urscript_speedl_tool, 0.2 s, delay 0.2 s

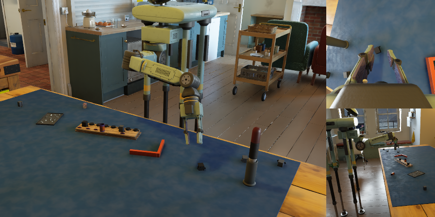R 137 593 1153, 6 83 -56, -92 26 28, 35. Base. Camera 707, 1 37 93, 100 -2 0

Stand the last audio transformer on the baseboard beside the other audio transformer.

speedl(in_tool([-0.009, -0.045, 0.078, 0.00, 0.10, -0.75]), a=5)
rq_move(180)
set_base([0.000, 0.000, 0.00])
